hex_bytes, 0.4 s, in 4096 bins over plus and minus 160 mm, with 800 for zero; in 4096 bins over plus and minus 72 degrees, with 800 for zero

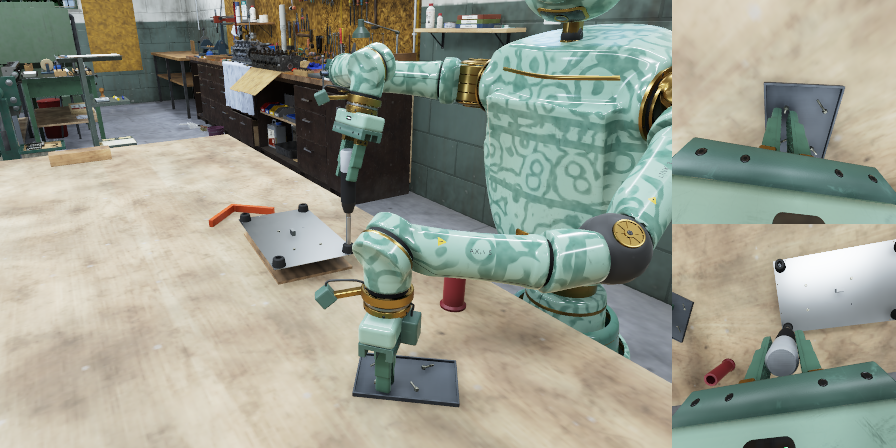R 16 278 969, -24 96 -14, -48 1 88, 31. L 61 476 584, 0 100 0, 35 0 94, 9. Base. Camera 1251, -1 37 93, 100 2 0

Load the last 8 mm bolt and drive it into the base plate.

8227F9801800800800FEE800800800800800800E96800800800
